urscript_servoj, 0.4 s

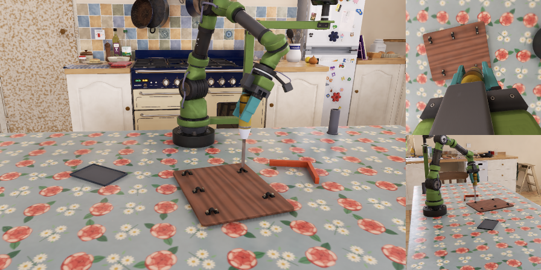R joints -39 13 -5 106 -51 87 96, 335 120 192, 10 -45 -89, -98 -22 0, 41. Camera 1259 -83 433, -95 9 -31, 9 100 1
servoj([-0.6797, 0.2243, -0.0854, 1.8525, -0.8829, 1.5214, 1.6776])
rq_move(144)

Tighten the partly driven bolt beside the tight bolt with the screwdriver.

servoj([-0.6899, 0.2299, -0.0866, 1.8447, -0.8821, 1.5278, 1.6806])
rq_move(170)
